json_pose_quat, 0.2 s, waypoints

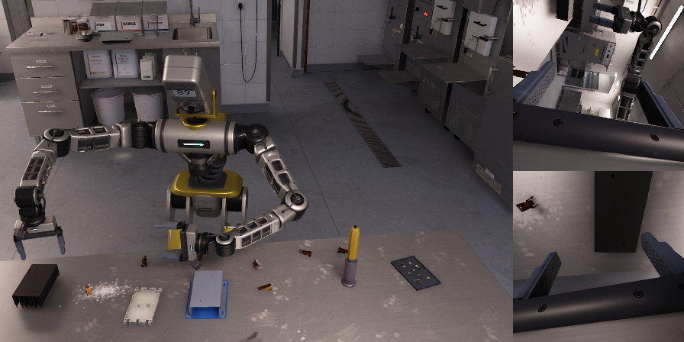R 524 -408 899, 0 0 -100, 32 -95 0, 106. L 462 -48 923, 0 -100 0, 0 0 100, 106. Base. Camera 1653 369 1864, -87 -8 -49, -9 100 0
{"right": {"position": [0.524, -0.408, 0.899], "rotation": [0.001, -0.987, -0.164, 0.000], "gripper": 0.106}, "left": {"position": [0.462, -0.048, 0.923], "rotation": [0.709, 0.705, -0.001, 0.000], "gripper": 0.106}, "base": [0.000, 0.000, 0.000]}

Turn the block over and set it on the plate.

{"right": {"position": [0.535, -0.429, 0.880], "rotation": [0.000, -0.997, -0.081, -0.002]}, "left": {"position": [0.462, -0.047, 0.923], "rotation": [0.709, 0.706, -0.002, 0.001]}}
